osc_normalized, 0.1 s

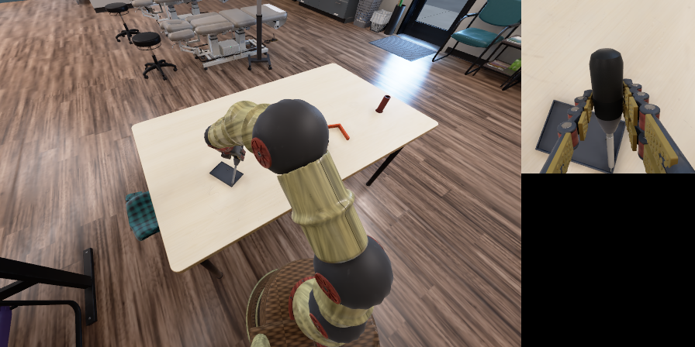R 669 212 107, 45 -20 -87, -39 -92 1, 36. Base. Camera 50 185 793, 58 -8 -81, -13 -99 0

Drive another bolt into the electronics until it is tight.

[0.015, -0.005, -0.019, 0.011, 0.032, 0.000, 1.00, 0.000, 0.000, 0.000]
